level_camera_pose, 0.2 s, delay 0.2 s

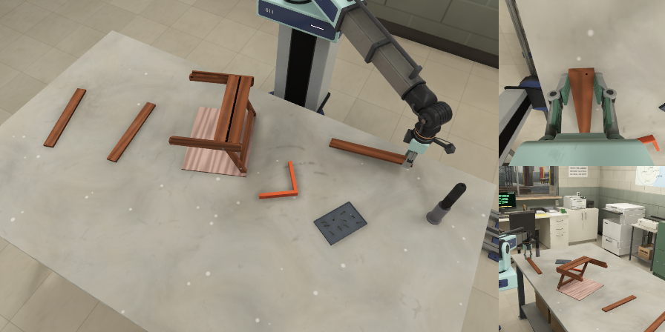R 552 1118 771, -1 100 0, -42 0 -91, 37. Base. Camera 1177, 0 83 55, 100 0 0
R638779443499600500458500409037 B500500500

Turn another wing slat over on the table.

R639790442500600500458500409050
